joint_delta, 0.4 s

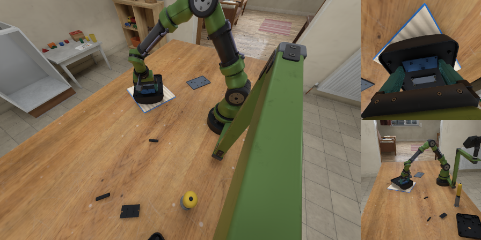R joints -5 30 9 102 -41 52 70, 454 45 76, 17 -21 -96, 79 61 0, 88. Camera 16 436 537, 29 -51 -81, -87 -49 0

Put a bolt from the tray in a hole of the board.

R533463515504517550403493
